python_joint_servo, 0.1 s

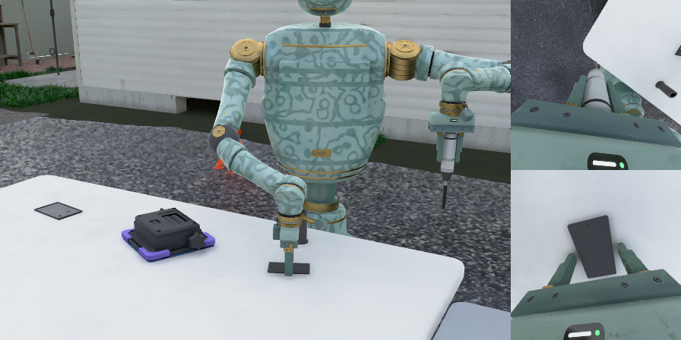R joints 51 13 -77 66 76 -90 -11, 455 -80 16, 0 -1 -100, 100 2 0, 76. L joints 64 77 -60 128 123 -116 88, 346 341 302, 0 0 -100, 0 -100 0, 34. Torso joints 407. Base. Camera 1952 6 742, -95 -11 -29, -12 99 -1
right.servo_j([0.881, 0.227, -1.345, 1.154, 1.328, -1.566, -0.187])
right.gripper.move(0.076)
left.servo_j([1.114, 1.340, -1.048, 2.236, 2.155, -2.020, 1.536])
left.gripper.move(0.034)
torso.move(0.407)
base.move(0.000, 0.000, 0.000)

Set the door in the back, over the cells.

right.servo_j([0.880, 0.227, -1.346, 1.155, 1.327, -1.566, -0.186])
right.gripper.move(0.058)
left.servo_j([1.117, 1.340, -1.047, 2.237, 2.159, -2.023, 1.538])
left.gripper.move(0.000)
